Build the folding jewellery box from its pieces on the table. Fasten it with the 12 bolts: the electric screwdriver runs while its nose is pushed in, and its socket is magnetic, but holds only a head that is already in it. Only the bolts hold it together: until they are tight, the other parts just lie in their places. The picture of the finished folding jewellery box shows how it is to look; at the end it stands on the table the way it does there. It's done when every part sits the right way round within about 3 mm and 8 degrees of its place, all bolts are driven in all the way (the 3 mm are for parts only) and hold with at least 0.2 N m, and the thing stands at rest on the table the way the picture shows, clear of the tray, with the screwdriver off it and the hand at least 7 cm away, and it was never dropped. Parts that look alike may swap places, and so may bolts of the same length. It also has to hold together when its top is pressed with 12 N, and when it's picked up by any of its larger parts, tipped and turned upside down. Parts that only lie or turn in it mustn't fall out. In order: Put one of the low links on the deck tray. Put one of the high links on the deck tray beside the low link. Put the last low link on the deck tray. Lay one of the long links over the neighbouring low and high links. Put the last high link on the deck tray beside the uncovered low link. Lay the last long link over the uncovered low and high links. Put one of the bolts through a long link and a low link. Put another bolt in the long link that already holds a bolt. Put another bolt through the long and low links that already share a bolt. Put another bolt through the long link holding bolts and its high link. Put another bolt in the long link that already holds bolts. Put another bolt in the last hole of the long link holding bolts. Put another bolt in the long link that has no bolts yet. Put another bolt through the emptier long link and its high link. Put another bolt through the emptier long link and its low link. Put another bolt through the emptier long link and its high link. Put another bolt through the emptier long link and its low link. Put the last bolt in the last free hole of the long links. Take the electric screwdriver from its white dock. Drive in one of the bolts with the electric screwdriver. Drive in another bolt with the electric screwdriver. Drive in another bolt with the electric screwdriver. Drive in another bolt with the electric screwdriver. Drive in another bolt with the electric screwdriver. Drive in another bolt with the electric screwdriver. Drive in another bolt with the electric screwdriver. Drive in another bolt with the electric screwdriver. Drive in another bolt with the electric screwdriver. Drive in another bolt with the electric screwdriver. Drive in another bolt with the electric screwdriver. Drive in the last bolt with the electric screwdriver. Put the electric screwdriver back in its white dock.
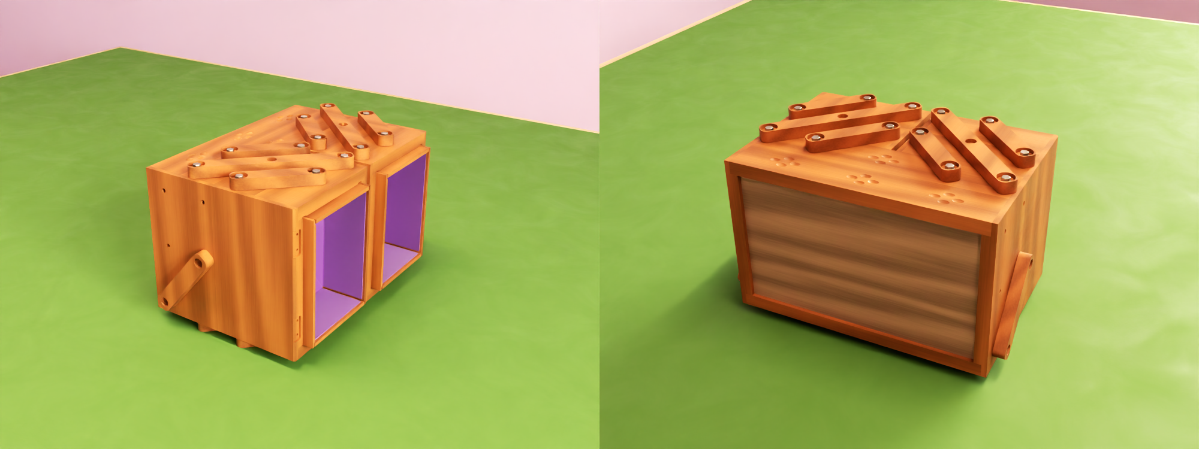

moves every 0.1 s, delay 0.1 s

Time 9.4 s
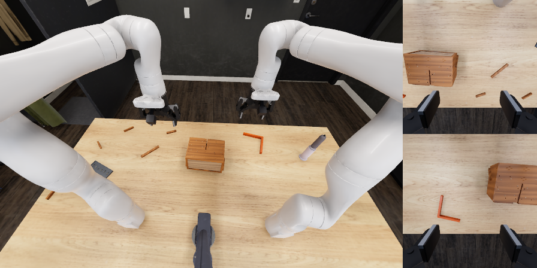C550 R555621372500600500400500505085e593533304 L462614356499600499400499506085e419530290

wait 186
L500500500500500500460
L499504502500500500460
L497509506500499500460
L494519513500493500460
L493527519500486500480
L492532521500479500500
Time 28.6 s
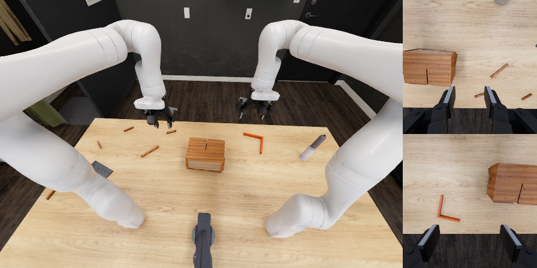C550 R555621373500600500400500505085e593533304 L460620360499600499400499499031e421530294

L492531521500475500500
L492529520501472500500
L493528519501472500500
L493528519501472499500
L492529519500472499500
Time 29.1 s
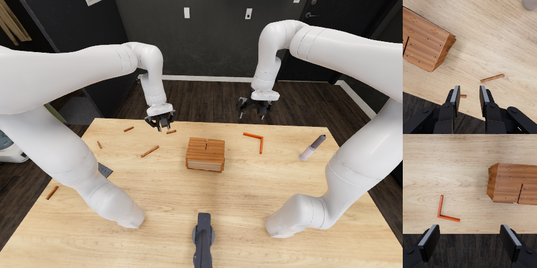C550 R555621372500600500400500505085e593532304 L456636370499600499412499453030e427531304

L493529519500472500500
L493529519501472500500
L493529518501472500500
L491530518501472500500
L492530518501472500500
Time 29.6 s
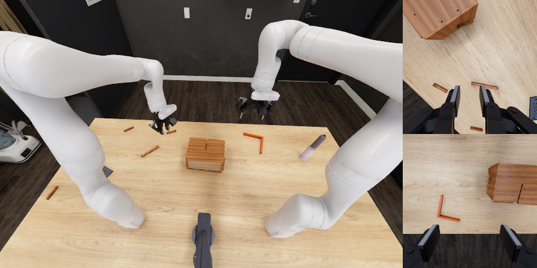C550 R555621372500600500400500505085e593532304 L452652380500600498447498415030e433534317

L492529518501472500500
L494529518501473499500e516511524
L493530519501473500500
L493532518500473500500
L493532519501472500500
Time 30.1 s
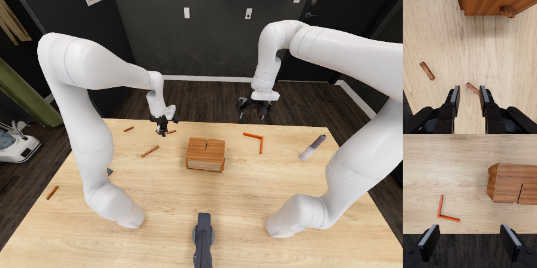C550 R555621372500600500400500505085e593533304 L449668390500600499496499400030e442540331

L491533519501476500500
L491532519501481500500
L491526515500488500500
L496517510501495499500
L499508506501499499500
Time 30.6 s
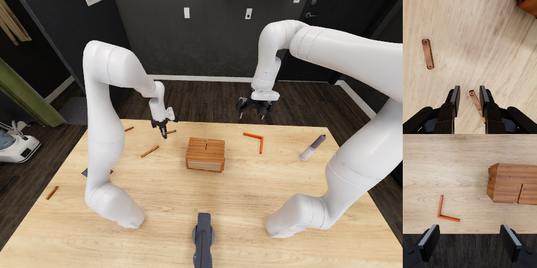C550 R555621372500600500400500505085e593532304 L444684399500600498530498405030e446548345

hold
L500500501
hold
hold
hold
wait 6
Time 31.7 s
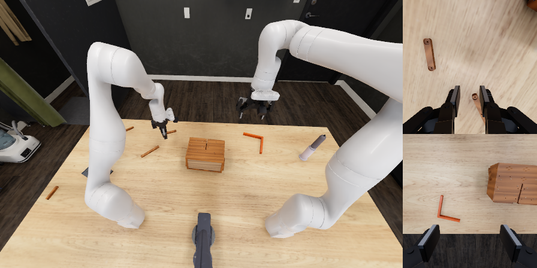C550 R555621372500600500400500505085e593533304 L444685400501600499530499405030e445549345

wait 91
L500501502
L501502506
L502505514
L503509524
L505513532e509522525
L508518538
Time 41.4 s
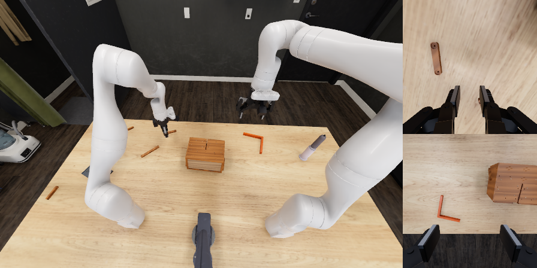C550 R555621372500600500400500505085e593533304 L445688407501600499531499405030e447554353

L508521537
L504521533500499500500
L502519523
L501518512
L501515503
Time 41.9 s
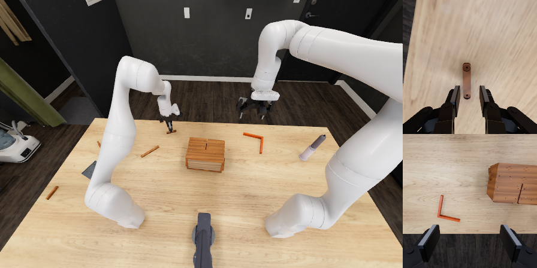C550 R555621372500600500400500505085e593532304 L448698423501600498531498405030e450567366

L500510501
L499505500
L500502499
hold
hold
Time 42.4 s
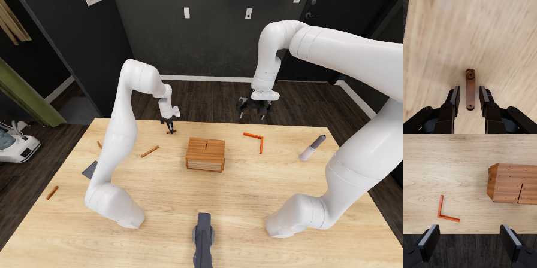C550 R555621372500600500400500505085e593533304 L448702424501600499531499405030e450569367

L500499500500500500470
hold
hold
hold
hold
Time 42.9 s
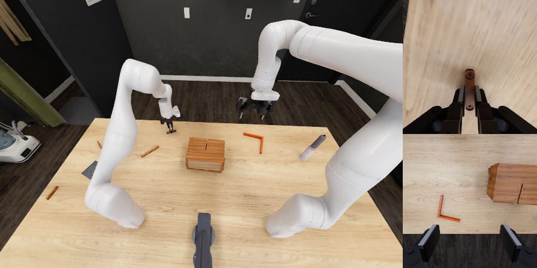C550 R555621372500600500400500505085e593533304 L448702424501600499531499405013e450568367

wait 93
R499500500500501500500
R494501500500504501500 L500497500
R489502500501509503500 L500492500
R486503500502517505500 L500486500
R485502501502524506500 L502481499
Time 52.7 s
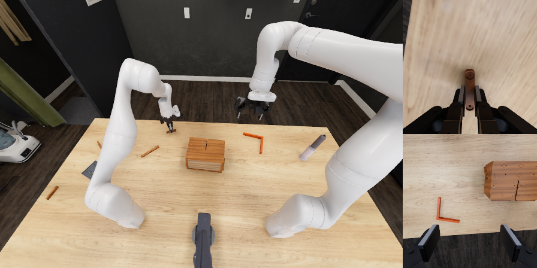C550 R551622373496600501402496519085e592532303 L448699424501600499531499405013e450567365

R486502500501527508500 L508476494500498497500
R489502499500528509500 L514472490500495494500
R490502500500528509500 L516474487499491490500
R490502501499527509500 L516477487497489487500e483483488
R489502501499527509500 L516478487496488485500
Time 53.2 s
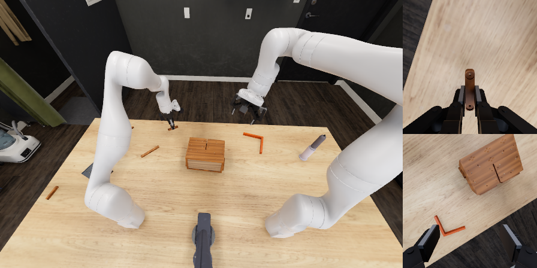C550 R545623373484598506425484565085e591531298 L454686419514599499541493409013e444558358

R489502501498527510500 L518479487496488485500
R489502500497527510500 L516481487496487485500
R490501501497527510500 L516482488495487484500
R488501501496526511500 L514481487494488484500
R490501501495526511500 L514481486494489485500
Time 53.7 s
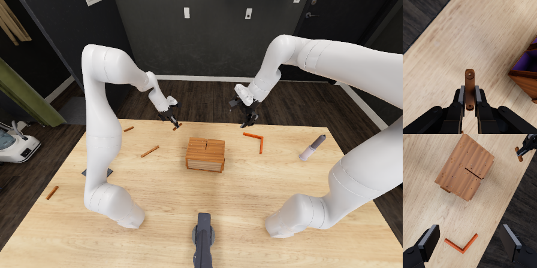C550 R538624373471595512470479593085e590530292 L463675412540591497556473422013e433552354

R490501501494526511500 L516481486494489485500
R490501500494526512500 L517481485492489485500
R490501500493525512500 L517481486492489485500
R490501500493524512500 L517481488492490485500
R490501500492524512500 L517481488491491485500
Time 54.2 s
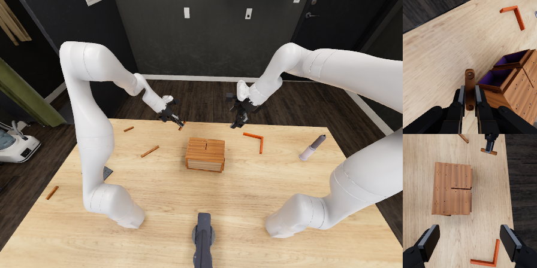C550 R533625374459589517519490598085e589530288 L472665404563577497560448439013e425549350

R491501501491525513500 L517480487490491485500
R490501500490524513500 L516479486490491485500
R490502500490523513500 L516480486489492485500
R489502500490523513500 L516480487489493485500e492503504
R489502500489523513500 L516481486488493485500
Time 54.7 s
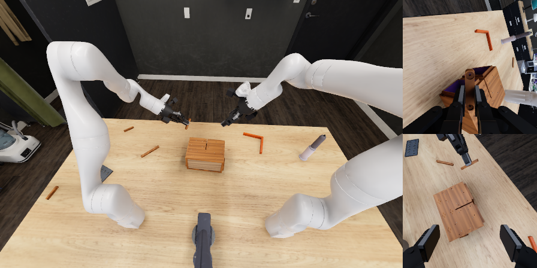C550 R527626374447582522559516579085e588530286 L481654397582557495551424460013e419548350

R489501500488522514500 L515481487488493485500
R490501501487521514500 L516481487488494485500
R490502501487521514500 L516481487488495485500
R489503500486521515500 L515481487488495486500
R489503500486520515500 L516480486487496486500
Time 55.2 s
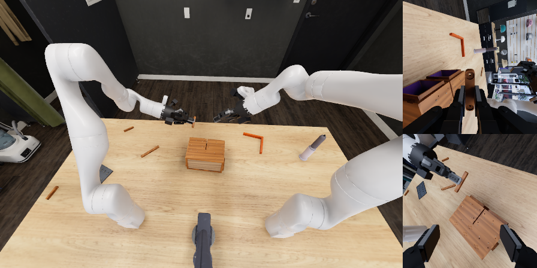C550 R521627374437573526576549543085e588530286 L489644391594533495532407484013e415550353

R490503501486519515500 L518479486488497486500
R489503501485519515500 L520481487491498489500
R487504502485518515500 L522485488494499493500
R481507503488513512500 L521490490
R478510504492509508500 L518496494
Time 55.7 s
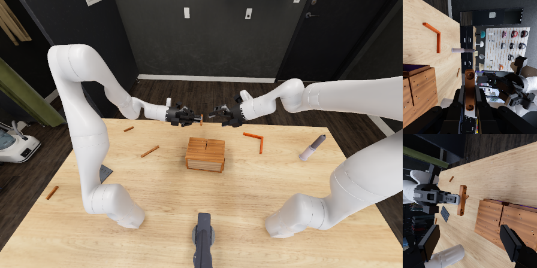C550 R514629376429563530567574502085e590530291 L500635384598517495516401499013e416551354

R482510504496504504500 L512500497
R489508503499501501500 L507502498
R496504502
R498501500
hold
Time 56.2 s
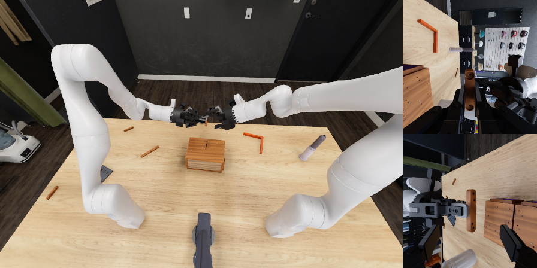C550 R509632377428562531564576497085e591531297 L503635383598517495517401499013e418551354

hold
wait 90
R500500500500500500460
R501499500500500500460 L499503499501500502500
R502498499500500500460 L496508497504501505500
R505496498500500500467 L494512495508502512500
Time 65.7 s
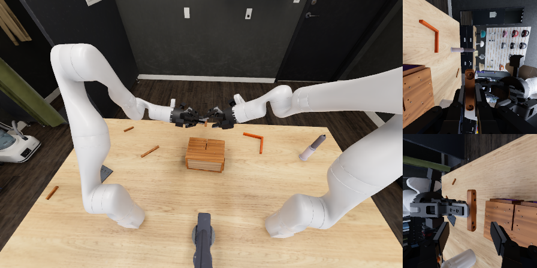C550 R509632377428562531564576497042e591531297 L502637383598520495520402496013e418550353

R508494496 L492515495512504519500
R512493495 L493514495514506523500
R517494495 L492514497515506525500
R523497497 L494513497514507525500
R527499499 L494514497514508525500
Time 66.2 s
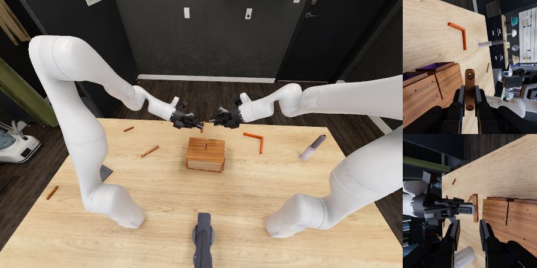C550 R517629375428562531565576497030e590530290 L499645380583556495553420471013e425539334

R529501501 L494513498512509524500
R530503502 L494511498511510522500
R530506502 L493511499509510521500
R530507501 L494512497508509520500
R527507500 L494511497507509519500
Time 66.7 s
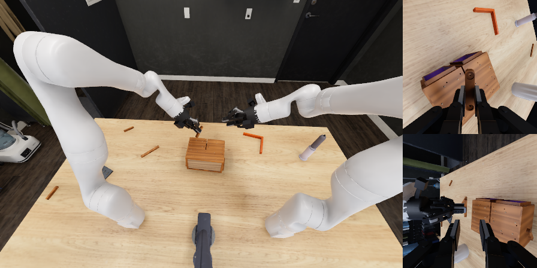C550 R533631375428562531564576497030e591530290 L495651379554584496570452447013e432536323

R523505501 L494510497506510519500
R517504501 L494511498506511520500
R511502500 L494512497505511521500
R505502499 L495514496504512522500
R502501500 L494514496503514523500
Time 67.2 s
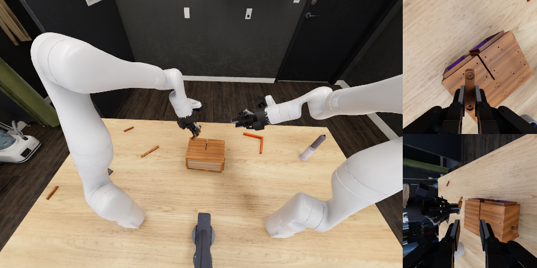C550 R541633375428562531564576497030e593530292 L492657378521598498569484430013e442537322

L495517496502512520500e534510504
L496520497502507514500
L497519497501503507500
L498514498
L500507499
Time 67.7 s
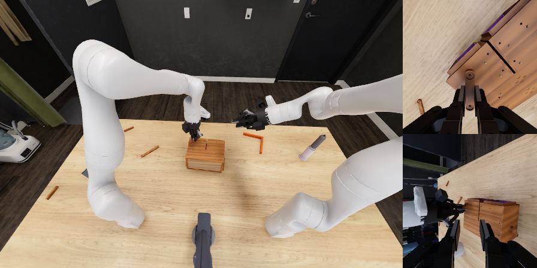C550 R541633375428562531564576497030e593530292 L490665377501600500562500422013e453540324

hold
hold
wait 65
L500502500
L500504500
L499506499
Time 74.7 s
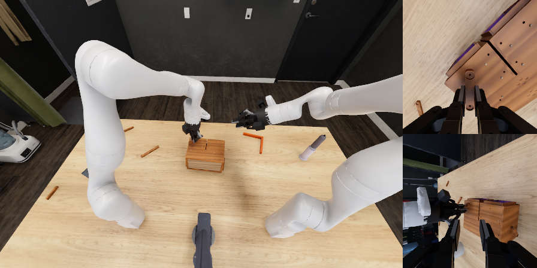C550 R541633375428562531564576497030e593530292 L490667377500600499562499422013e454541324

L500506500
L500505500
L500503500
hold
L500501500
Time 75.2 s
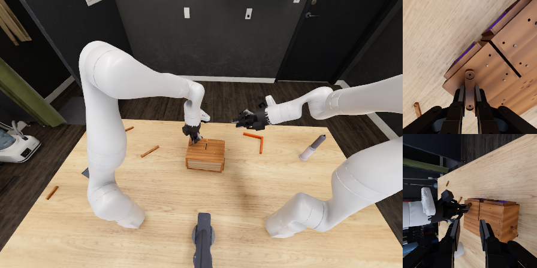C550 R541633375428562531564576497030e593530292 L490669377501600500562499422013e454541325

hold
hold
hold
L500501500
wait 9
L500501500499500500514
L500501500499500500506
hold
hold
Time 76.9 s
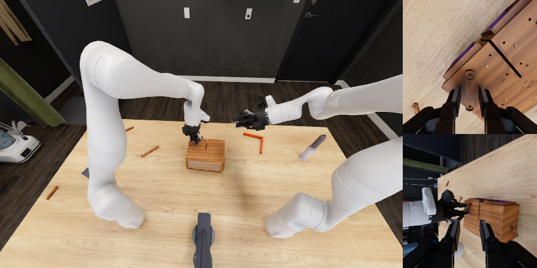C550 R541633375428562531564576497030e593530292 L490669377501600499562499422018e454542326

hold
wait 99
L500498500
L499493500
L494487502501500500511
L482484505
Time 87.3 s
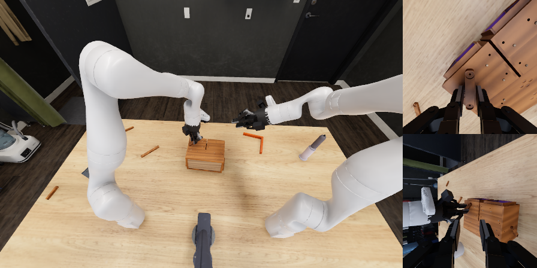C550 R541633375428562531564576497030e593530292 L490667377501600499562499421019e453541324

L468488508
L457497510
L451506512499501500500
L448511513
L447512513
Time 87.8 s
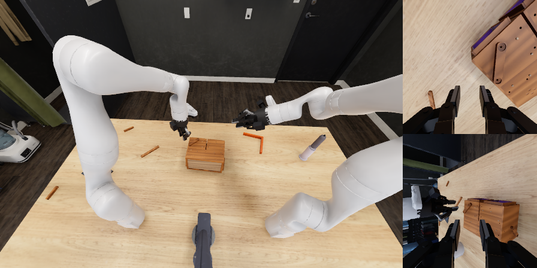C550 R541633375428562531564576497030e593530292 L470665382501600499561499421030e443538325

L447513514
L448512515
L450511514500501500500
L451509513e487503512
L452509512
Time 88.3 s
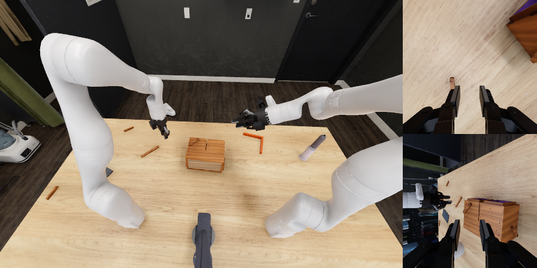C550 R541633375428562531564576497030e593530292 L442671389501600499561498420030e434539332

L452510512
L451512513
L451513514
L450513514501501501500
L450510514
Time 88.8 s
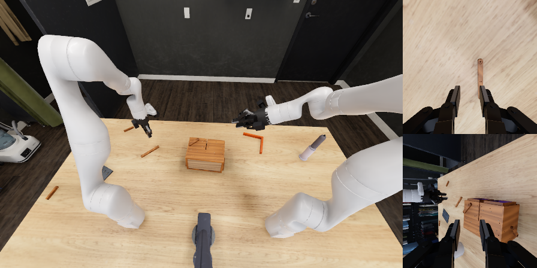C550 R541633375428562531564576497030e593530292 L417677396501600499560498420030e424543342

L450508514
L450508514500500500500
L450511513
L452512512
L456510512
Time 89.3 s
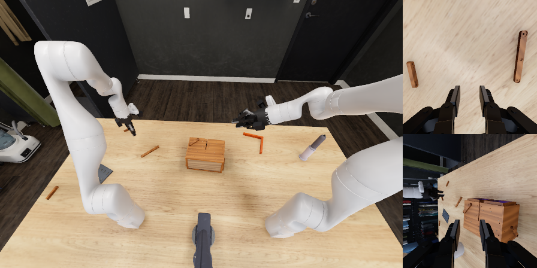C550 R541633375428562531564576497030e593530292 L390683403501600499560499420030e410550351

L463505511e482512512
L474504507
L485502504
L493501502
hold
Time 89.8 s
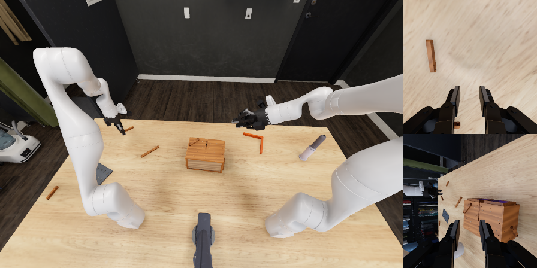C550 R541633375428562531564576497030e593530292 L375685407501600499560499420030e403554355

hold
hold
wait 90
L500500500500500500495
L500501503500497500500
L500502508500491500500
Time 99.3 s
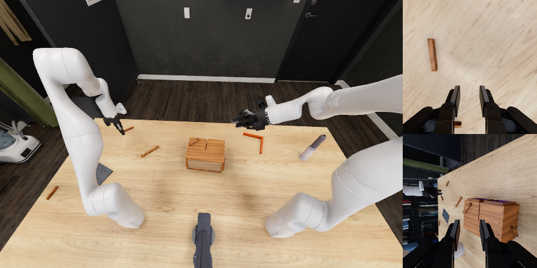C550 R541633375428562531564576497030e593530292 L375685407501600500560499420030e404554355

L501503510500483500505
L500503509500476500515
L500504507500473500500
L500503507500472500484
L501502507500472500500
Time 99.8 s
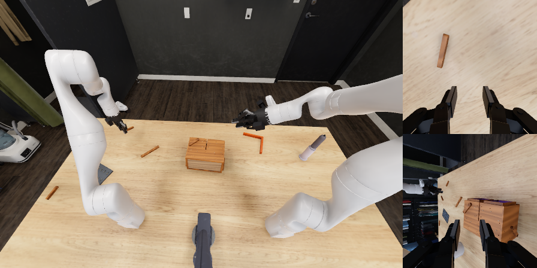C550 R541633375428562531564576497030e593530292 L376687412501600500586499448040e408558361

L500503507500472500500
L501504507500472500500
L500502507501472500500e513507509
L500503506500472500500
L499503507500473500500
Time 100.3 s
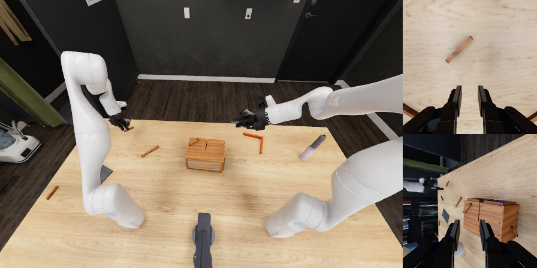C550 R541633375428562531564576497030e593530292 L376688416501600500600499499025e413562366

L500503508500473500500
L500503507500473501500
L501503506500473500500
L500502507500473500500
L499503506500473500500
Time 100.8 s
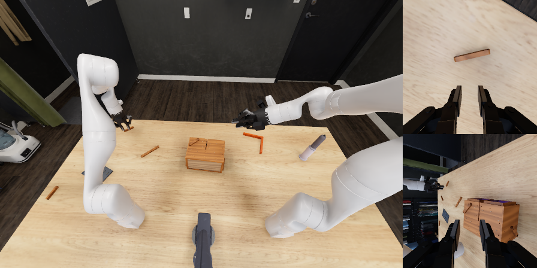C550 R541633375428562531564576497030e593530292 L376689420501600501588499548025e418566370

L501503507500473500500
L501502507500473500500
L501503507500474500500
L501503507500474500500
L501503507500474500500
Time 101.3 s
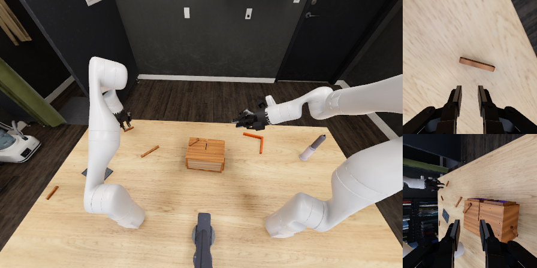C550 R541633375428562531564576497030e593530292 L376691423500600501554499584025e422571374

L500503506500474500500e510512509
L500503506500474500500
L501504506500474500500
L500503506500475500500
L500503506500475500500
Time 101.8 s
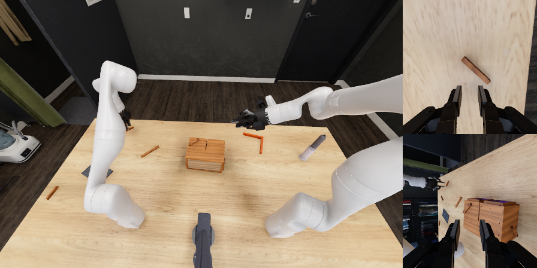C550 R541633375428562531564576497030e593530292 L376693427500600501508499600025e426577378

L500503507500475500500
L499503506500474500500
L499503505500474500500
L500504506500475500500
L500505508500476500500
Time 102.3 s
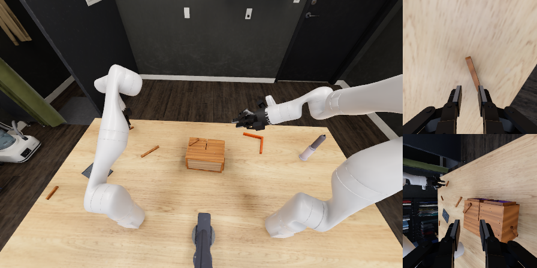C550 R541633375428562531564576497030e593530292 L376694430499600501462499592025e429582381

L500510507499482500500
L500514506500490500500
L500515503500496500500
L499510502500498500475
L500506502
